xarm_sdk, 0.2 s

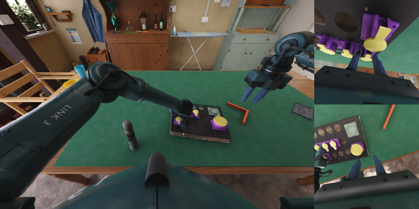R 449 -396 241, -1 0 -100, -16 -99 0, 37. L 545 -132 66, 64 -10 -76, 16 99 0, 37. Base. Head 0 44. Camera 111 0 535, 72 0 -70, 0 -100 0
right.set_servo_cartesian([448.9, -396.0, 241.0, 179.9, 0.5, -9.5])
right.set_gripper_position(286)
left.set_servo_cartesian([545.3, -132.4, 66.4, 179.8, 40.7, 170.8])
left.set_gripper_position(286)
base.move(0.0, 0.0, 0.0)
head.move(0.0, 44.1)

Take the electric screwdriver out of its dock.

right.set_servo_cartesian([449.0, -396.0, 240.9, 179.9, 0.5, -9.5])
left.set_servo_cartesian([544.3, -132.4, 71.4, 179.8, 40.6, 170.8])
